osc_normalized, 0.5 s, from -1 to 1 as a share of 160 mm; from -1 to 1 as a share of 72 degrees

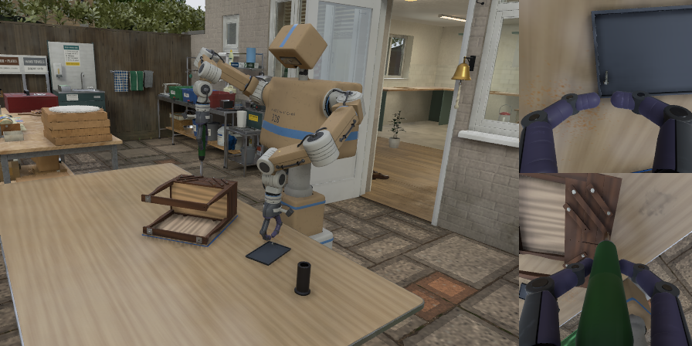R 377 -199 298, 1 0 -100, -70 -71 -1, 23, tips 0 -20 145, 0 20 146. L 309 211 23, 0 0 -100, 94 33 0, 11, tips 0 14 130, 0 -13 130. Base. Camera 1124 1257 654, -56 -78 -28, -82 57 4

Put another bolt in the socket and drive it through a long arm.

[0.004, 0.003, 0.066, 0.007, 0.009, 0.000, 0.85, 0.000, -0.035, 0.011, 0.000, 0.053, 0.016, 0.002, -0.002, -0.001, 0.000, 0.000, 0.000, 0.83, 0.000, 0.000, 0.000, 0.000, 0.000, 0.000, 0.000, 0.000, 0.000]
